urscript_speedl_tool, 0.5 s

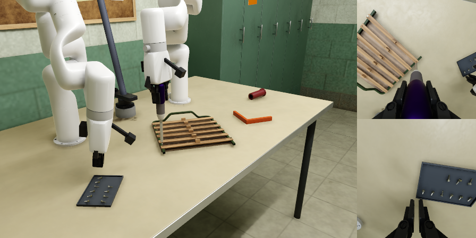R -257 443 797, -16 98 7, 7 8 -99, 8. L -70 294 970, 5 100 -4, -54 -1 -84, 36. Camera 512, -1 37 93, 100 2 0

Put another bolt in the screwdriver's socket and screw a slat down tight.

speedl(in_tool([-0.016, 0.019, 0.031, -0.14, -0.16, 0.20]), a=5) # right
rq_move(229) # right
speedl(in_tool([0.000, 0.000, 0.000, 0.00, 0.00, 0.00]), a=5) # left
rq_move(255) # left
